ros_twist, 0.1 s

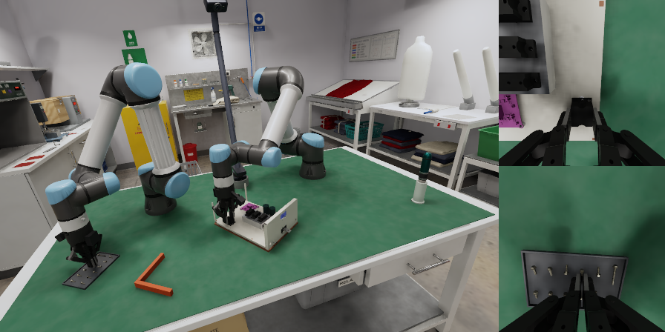R 383 -635 788, 0 0 -100, -88 48 0, 2. L 347 -136 810, 0 0 -100, 53 -85 0, 29. Camera 1167 -251 1360, -89 24 -38, 29 95 -8

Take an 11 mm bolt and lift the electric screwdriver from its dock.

right_twist: {linear: {x: 0.000, y: 0.000, z: 0.000}, angular: {x: 0.00, y: 0.00, z: 0.00}}
right_gripper: {position: 0.000}
left_twist: {linear: {x: -0.001, y: 0.001, z: -0.013}, angular: {x: 0.00, y: 0.00, z: 0.00}}
left_gripper: {position: 0.000}
